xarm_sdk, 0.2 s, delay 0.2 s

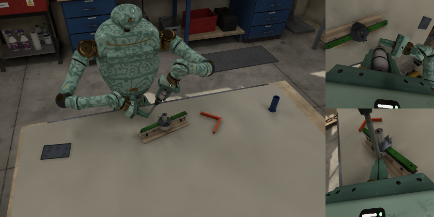R 440 19 99, 23 80 -56, 96 -27 0, 2. L 465 99 237, -12 -45 -89, -21 -86 46, 36. Base. Camera 1556 -194 1159, -72 20 -66, 27 96 0
right.set_servo_cartesian([439.9, 19.4, 98.8, 179.8, -55.9, 74.3])
right.set_gripper_position(12)
left.set_servo_cartesian([465.4, 99.3, 236.9, 152.5, 0.6, -14.3])
left.set_gripper_position(278)
base.move(0.0, 0.0, 0.0)

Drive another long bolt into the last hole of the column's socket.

right.set_servo_cartesian([440.0, 20.0, 100.3, 179.7, -56.2, 74.4])
right.set_gripper_position(0)
left.set_servo_cartesian([463.7, 99.9, 235.2, 152.6, 4.8, -6.9])
left.set_gripper_position(203)
